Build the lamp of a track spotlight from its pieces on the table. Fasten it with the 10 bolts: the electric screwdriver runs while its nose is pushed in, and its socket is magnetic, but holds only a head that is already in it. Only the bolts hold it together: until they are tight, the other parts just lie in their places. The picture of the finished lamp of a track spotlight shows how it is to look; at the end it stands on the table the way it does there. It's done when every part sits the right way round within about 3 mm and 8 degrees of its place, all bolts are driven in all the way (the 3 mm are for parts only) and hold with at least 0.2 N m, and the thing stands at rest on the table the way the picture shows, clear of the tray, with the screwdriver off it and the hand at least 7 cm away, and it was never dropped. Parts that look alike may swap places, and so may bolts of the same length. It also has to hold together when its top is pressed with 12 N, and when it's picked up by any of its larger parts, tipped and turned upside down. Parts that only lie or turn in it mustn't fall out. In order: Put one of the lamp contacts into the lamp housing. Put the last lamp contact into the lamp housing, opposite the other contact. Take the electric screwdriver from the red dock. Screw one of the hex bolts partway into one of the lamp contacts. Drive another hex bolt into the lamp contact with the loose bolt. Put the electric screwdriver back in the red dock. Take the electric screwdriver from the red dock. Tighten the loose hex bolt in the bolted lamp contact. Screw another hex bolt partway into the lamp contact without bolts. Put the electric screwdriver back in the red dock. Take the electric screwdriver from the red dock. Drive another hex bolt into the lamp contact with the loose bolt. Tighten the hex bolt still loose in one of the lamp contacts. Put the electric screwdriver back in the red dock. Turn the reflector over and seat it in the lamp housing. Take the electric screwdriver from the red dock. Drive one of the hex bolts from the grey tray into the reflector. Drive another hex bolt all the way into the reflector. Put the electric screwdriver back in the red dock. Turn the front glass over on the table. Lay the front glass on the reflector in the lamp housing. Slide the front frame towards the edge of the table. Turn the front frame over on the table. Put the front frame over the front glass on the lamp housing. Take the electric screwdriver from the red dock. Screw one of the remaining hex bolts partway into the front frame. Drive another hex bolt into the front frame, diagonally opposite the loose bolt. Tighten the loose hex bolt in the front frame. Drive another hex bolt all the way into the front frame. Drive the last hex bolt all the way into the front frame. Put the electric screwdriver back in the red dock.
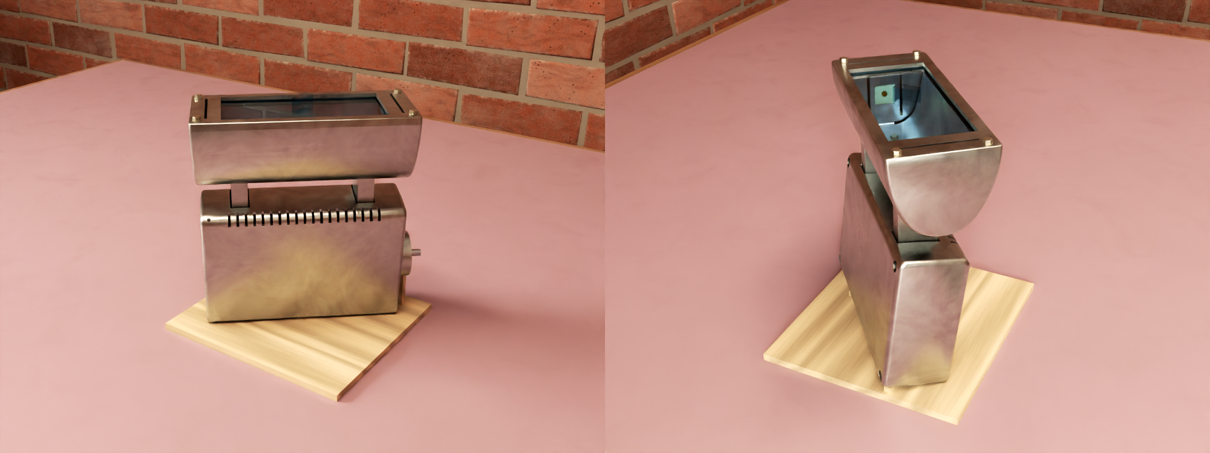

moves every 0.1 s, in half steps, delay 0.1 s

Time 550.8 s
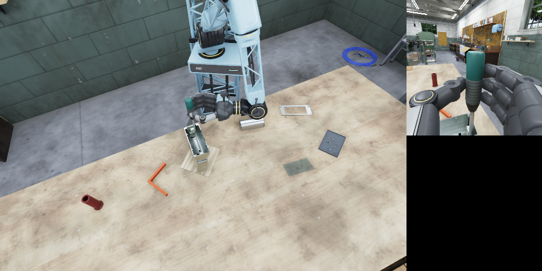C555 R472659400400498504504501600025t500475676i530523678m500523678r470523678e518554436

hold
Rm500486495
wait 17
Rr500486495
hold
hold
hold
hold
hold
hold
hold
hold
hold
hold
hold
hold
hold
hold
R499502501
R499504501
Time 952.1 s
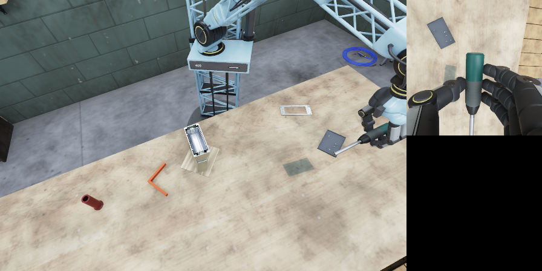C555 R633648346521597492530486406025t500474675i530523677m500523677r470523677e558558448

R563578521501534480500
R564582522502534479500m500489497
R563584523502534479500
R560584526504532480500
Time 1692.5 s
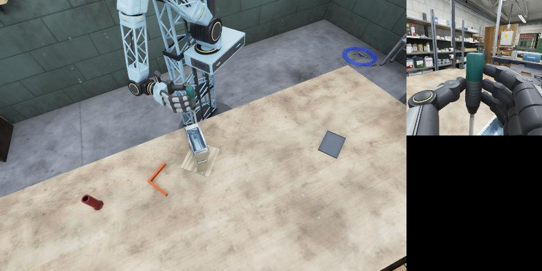C555 R470645404588494453453500412025t500474675i530523678m500523678r470523678e443542460

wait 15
Ri500487495
hold
hold
hold
hold
hold
hold
hold
hold
hold
R500500500
hold
R501502501
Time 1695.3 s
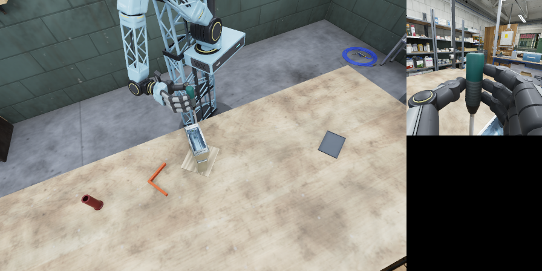C555 R470646404588494453453500412025t500474675i530523678m500523678r470523678e443542460

R503502500
R501502499
R500502500
Ri500487496
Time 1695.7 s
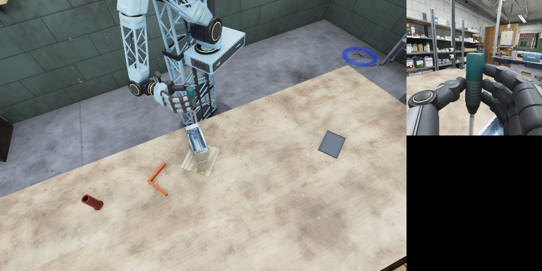C555 R471646404588494453453500412025t500474675i530523678m500523678r470523678e443542459

R500502500
R500502500
R500502500
R500504500
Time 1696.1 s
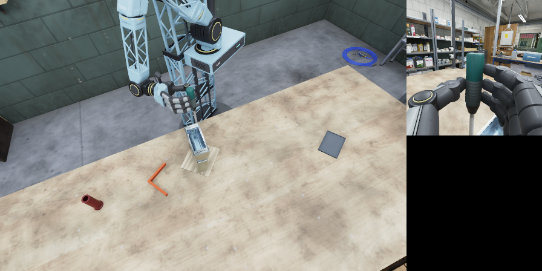C555 R470647404588494453453500412025t500474675i530523678m500523678r470523678e443543459

R500504500
R500504500
R501502501
R501502501
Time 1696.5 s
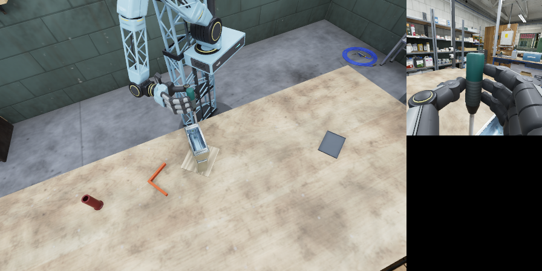C555 R470648404588494453453500412025t500474675i530523678m500523678r470523678e442544458

hold
R500498500
hold
hold
R500500500
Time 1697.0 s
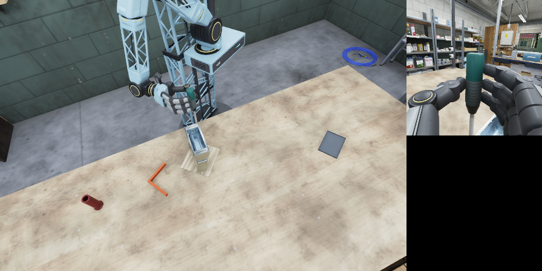C555 R470648404588494453453500412025t500474675i530523678m500523678r470523678e442543458

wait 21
Rt500522491
hold
hold
hold
hold
hold
hold
hold
hold
hold
hold
R500502500
R501504499
R501506499
R500506500
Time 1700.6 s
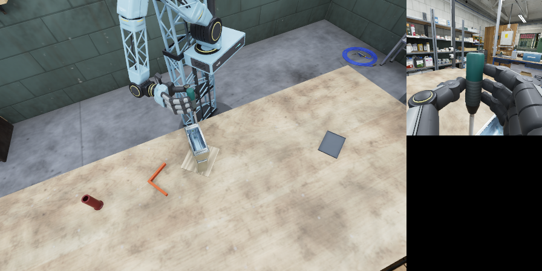C555 R471648404588494453453500412025t500474675i530523678m500523678r470522678e442544458

hold
R500504500
hold
R500504500
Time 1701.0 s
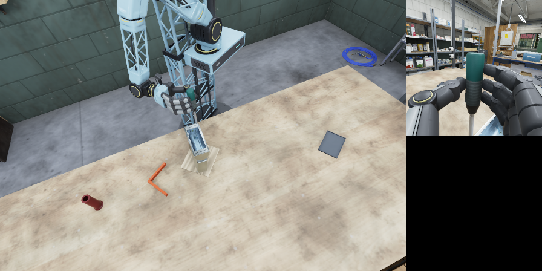C555 R471649404588493453453500412025t500474675i530523678m500523678r470522678e442544457

hold
R500504500
hold
hold
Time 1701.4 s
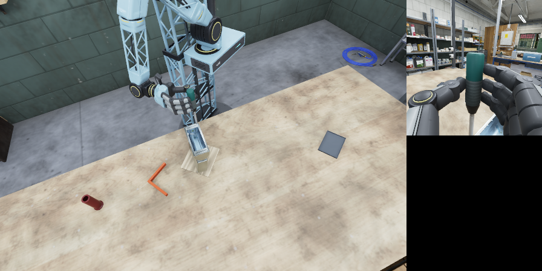C555 R470649404588493453453500412025t500474675i530523678m500523678r470522678e442544457

hold
hold
hold
R500504500
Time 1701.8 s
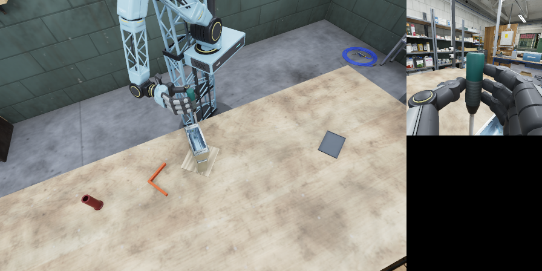C555 R470649404588493453453500412025t500474675i530523678m500523678r470522678e442544457

hold
hold
hold
hold
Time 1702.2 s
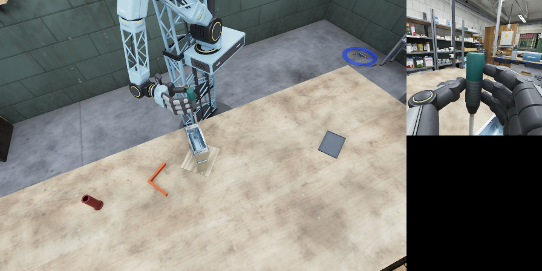C555 R470649404588493453453500412025t500474675i530523678m500523678r470522678e442544457

R500504500
hold
hold
hold
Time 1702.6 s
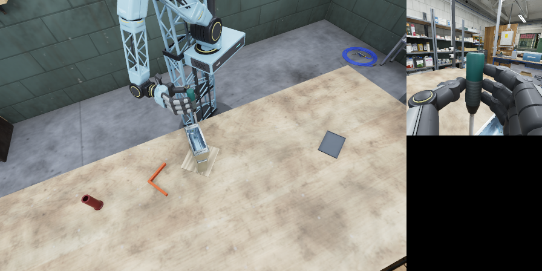C555 R470649404588493453453500412025t500474675i530523678m500523678r470522678e442545457

hold
R500504500
hold
hold
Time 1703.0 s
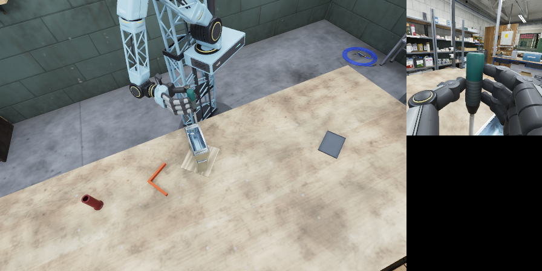C555 R470649404588493453453500412025t500474675i530523678m500523678r470522678e442545457

hold
hold
R500504500
hold
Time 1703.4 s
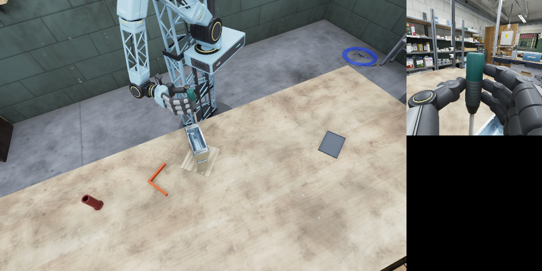C555 R470649404588493453453500412025t500474675i530523678m500523678r470522678e442545457

hold
hold
hold
R501504499
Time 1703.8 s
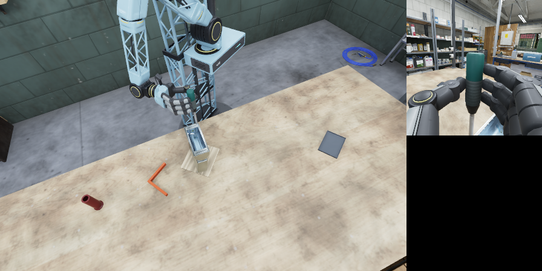C555 R470649404588493453453500412025t500474675i530523678m500523678r470522678e442545457

hold
hold
hold
hold
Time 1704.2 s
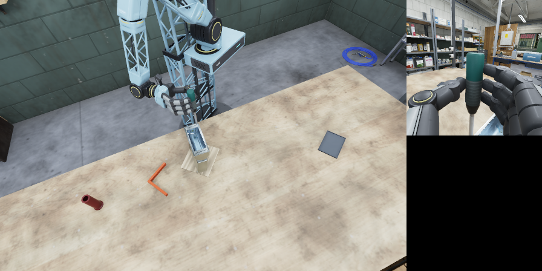C555 R471649404588493453453500412025t500474675i530523678m500523678r470522678e442545457

hold
R500504500
hold
hold
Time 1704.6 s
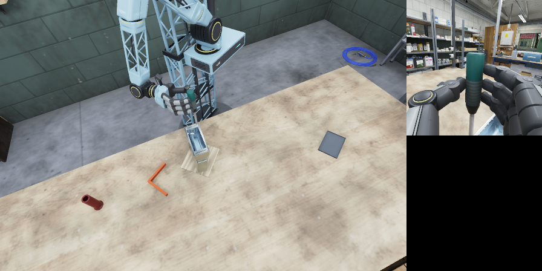C555 R471650404588494453453500412025t500474675i530523678m500523678r470522678e442545457

hold
hold
hold
R500504500i500486495
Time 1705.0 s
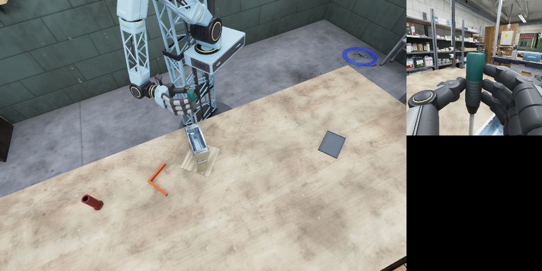C555 R471650404588494453453500412025t500474675i530523678m500523678r470522678e442545457

hold
hold
Rm500487495
Rt500519493i500484494m500484494r500485494
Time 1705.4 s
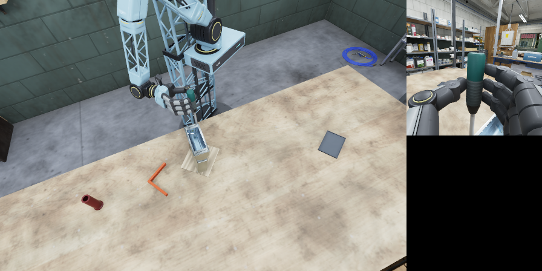C555 R471650404589493454454500411025t500475675i530524678m500524678r470523679e441545457

R500504500500502500500m500486495
Rt500521492r500486495
Ri500486495
hold
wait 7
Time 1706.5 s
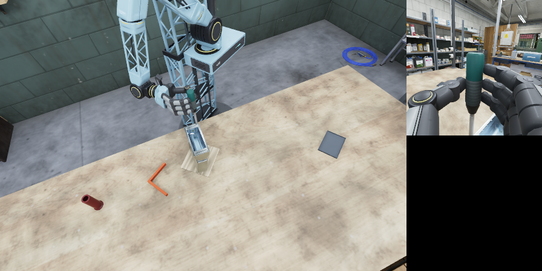C555 R471650404588493453453500412025t500474675i530523678m500523678r470523678e441545457

hold
Re467500526
hold
hold
hold
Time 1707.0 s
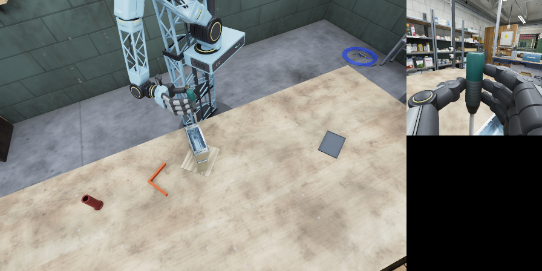C555 R470650404588493453453500412025t500474675i530523678m500523678r470523678e437545460

hold
hold
hold
hold
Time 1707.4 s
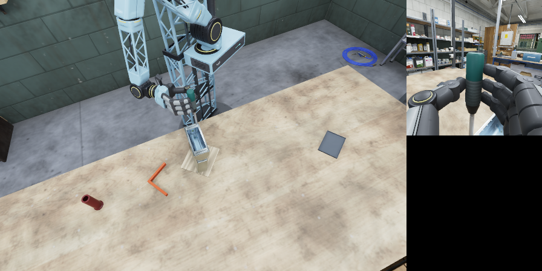C555 R471650404588493453453500412025t500474675i530523678m500523678r470523678e437545460

hold
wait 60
R500502500
R500498500
R500494500
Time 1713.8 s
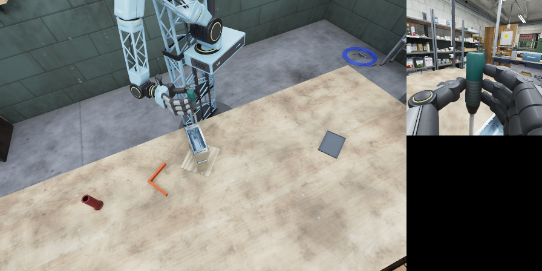C555 R471650404588493453453500412025t500474675i530523678m500523678r470523678e437545460

R501490499
R501484499i500487496
R500472500
R499462499
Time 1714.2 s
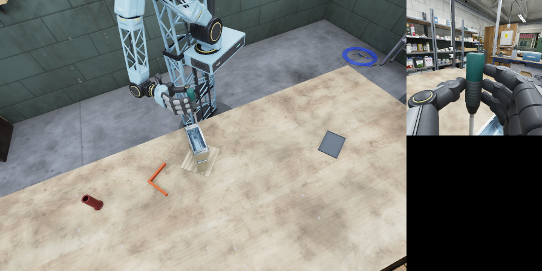C555 R471647404588494453453500412025t500474675i530523678m500523678r470523678e439542462

R495460494500502500500
R489464485500506500500
R482468475500508500500
R473476462499512499500
